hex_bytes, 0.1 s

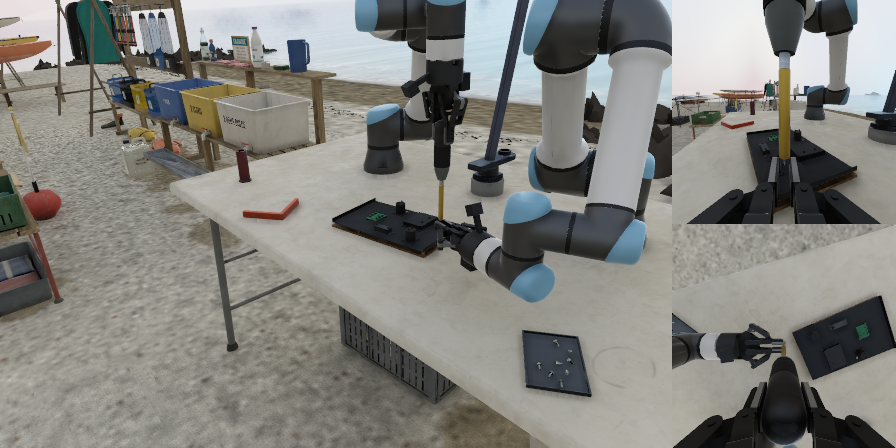R 215 272 1052, 0 100 -1, -39 1 92, 36. L 223 493 1031, -39 0 92, 92 0 39, 11. Camera 590, -2 41 91, 100 6 0

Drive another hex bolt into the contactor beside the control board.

8007FF7FC800800800C218007FC7F3800800800E09
